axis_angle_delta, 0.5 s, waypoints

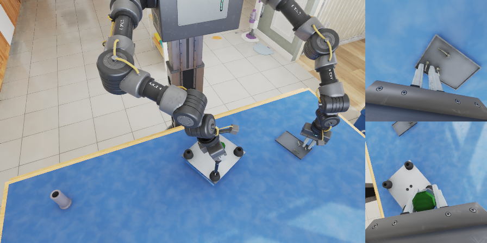R 595 -95 236, 2 42 -91, 100 -3 0, 32. L 567 396 24, 0 0 -100, -76 -65 0, 15. Base. Camera 981 -349 929, -63 18 -75, 31 95 -2

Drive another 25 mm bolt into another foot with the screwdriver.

right position: 0.1 0.0 -0.4; gripper: 0.0
left position: -0.1 -0.1 -0.7; rotation: 0.06 -0.39 0.92 1.1
base: 0.0 0.0 0.0
